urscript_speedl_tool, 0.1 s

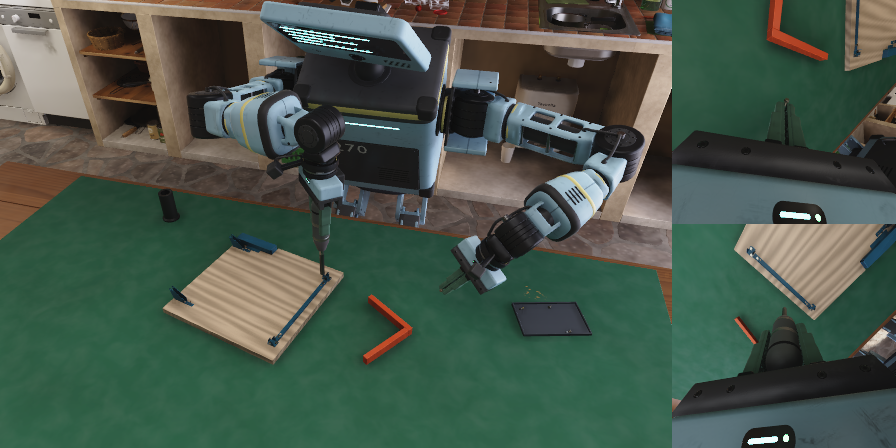R -40 637 842, -3 100 -1, -40 -1 92, 35. L 234 814 839, -55 82 16, -48 -47 74, 2. Base. Camera 889, -1 60 80, 100 1 0

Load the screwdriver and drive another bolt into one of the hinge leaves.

speedl(in_tool([0.000, 0.000, 0.000, 0.01, 0.00, -0.10]), a=5) # right
rq_move(197) # right
speedl(in_tool([0.186, 0.079, 0.127, -0.50, 0.53, 0.99]), a=5) # left
rq_move(254) # left
set_base([0.000, 0.000, 0.00])
